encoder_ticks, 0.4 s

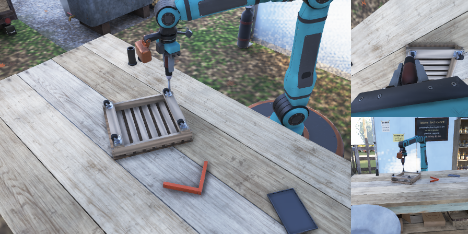R joints 38 0 100 0 79 -22, 530 -368 196, 0 0 -100, 27 96 -1, 30. Base. Camera 1260 389 889, -52 -52 -68, -69 72 -1
2480,2048,3189,2044,2952,1795,30,0,0,2048

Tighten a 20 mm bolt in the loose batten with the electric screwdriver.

2481,2049,3193,2047,2946,1793,0,0,0,2048
